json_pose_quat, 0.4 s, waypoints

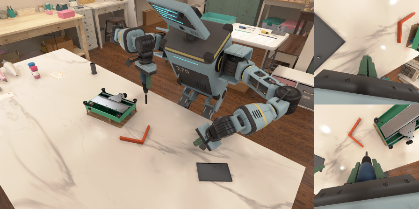R 484 -25 279, 1 0 -100, -18 -98 0, 34. L 493 305 91, -6 -52 -85, -18 -83 53, 2. Base. Camera 1126 597 827, -61 -52 -60, -65 76 1
{"right": {"position": [0.484, -0.025, 0.279], "rotation": [0.000, -0.996, 0.088, -0.006], "gripper": 0.034}, "left": {"position": [0.493, 0.305, 0.091], "rotation": [0.274, 0.957, -0.095, -0.002], "gripper": 0.002}, "base": [0.000, 0.000, 0.000]}

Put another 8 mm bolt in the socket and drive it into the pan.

{"right": {"position": [0.454, 0.031, 0.281], "rotation": [0.001, -0.996, 0.086, -0.008], "gripper": 0.000}, "left": {"position": [0.482, 0.246, 0.099], "rotation": [0.384, 0.878, -0.276, 0.074], "gripper": 0.000}}
